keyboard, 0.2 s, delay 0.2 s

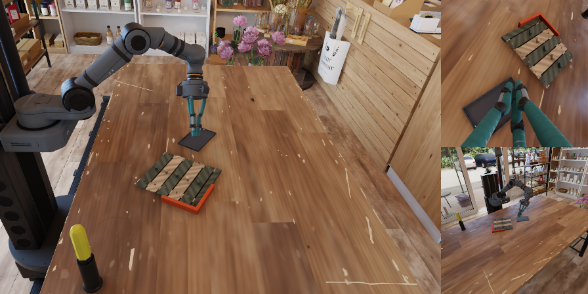R -53 741 1069, 5 82 -57, -32 -53 -78, 9. Base. Camera 802, 4 60 80, 100 -6 0

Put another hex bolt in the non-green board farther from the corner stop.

> a11 r2 s20 k9 q3 j3 x2
